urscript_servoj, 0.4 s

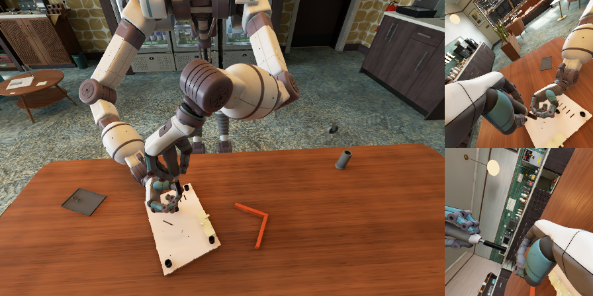R joints 43 40 -66 81 54 29 97, 738 -84 925, 25 94 21, 97 -25 -7, 0, tips 24 51 133, 28 65 135, 9 54 86. L joints 66 12 -42 83 60 -85 -29, 752 -79 1075, 6 7 -100, -26 96 5, 18, tips 21 -38 152, 33 -80 154, 8 -74 154. Torso joints 554. Base. Camera 1112 38 1487, -73 3 -68, 5 100 -2
servoj([0.7582, 0.6985, -1.1547, 1.4141, 0.9460, 0.5028, 1.6930]) # right
rq_move(255) # right
set_thumb([0.024, 0.051, 0.133]) # right
set_index([0.028, 0.065, 0.135]) # right
set_middle([0.009, 0.054, 0.086]) # right
servoj([1.1573, 0.2125, -0.7395, 1.4403, 1.0454, -1.4871, -0.5046]) # left
rq_move(215) # left
set_thumb([0.021, -0.038, 0.152]) # left
set_index([0.033, -0.080, 0.154]) # left
set_middle([0.008, -0.074, 0.154]) # left
set_torso([0.554])
set_base([0.000, 0.000, 0.0000])

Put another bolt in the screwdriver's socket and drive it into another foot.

servoj([0.7574, 0.6987, -1.1544, 1.4147, 0.9464, 0.5031, 1.6927]) # right
set_thumb([0.025, 0.054, 0.132]) # right
set_index([0.028, 0.063, 0.134]) # right
servoj([1.1449, 0.2151, -0.7430, 1.4581, 1.0397, -1.4847, -0.4946]) # left
rq_move(248) # left
set_thumb([0.027, -0.070, 0.139]) # left
set_index([0.030, -0.057, 0.145]) # left
set_middle([0.008, -0.068, 0.153]) # left
set_base([0.000, 0.000, 0.0001])
